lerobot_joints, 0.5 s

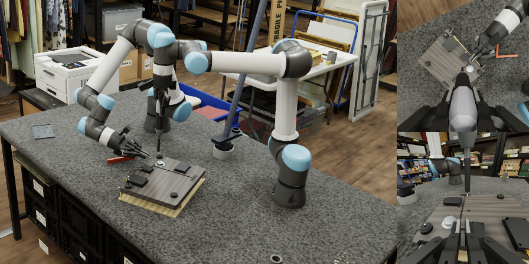R joints -1 24 113 76 34 28, 437 -93 114, -47 83 -29, 87 48 -3, 7. L joints 38 8 82 90 90 16, 410 -25 345, 0 0 -100, -37 -93 0, 32. Camera 1482 1122 1032, -67 -59 -44, -69 72 9
{"right_j1.pos": -0.9, "right_j2.pos": 23.5, "right_j3.pos": 112.8, "right_j4.pos": 76.5, "right_j5.pos": 34.4, "right_j6.pos": 28.3, "right_grip.pos": 8, "left_j1.pos": 38.0, "left_j2.pos": 7.8, "left_j3.pos": 82.1, "left_j4.pos": 90.1, "left_j5.pos": 89.7, "left_j6.pos": 16.4, "left_grip.pos": 38}

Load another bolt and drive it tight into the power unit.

{"right_j1.pos": -11.5, "right_j2.pos": 18.6, "right_j3.pos": 114.0, "right_j4.pos": 83.4, "right_j5.pos": 49.8, "right_j6.pos": 40.6, "right_grip.pos": 10, "left_j1.pos": 38.4, "left_j2.pos": 9.7, "left_j3.pos": 84.4, "left_j4.pos": 94.5, "left_j5.pos": 90.0, "left_j6.pos": 49.2, "left_grip.pos": 26}
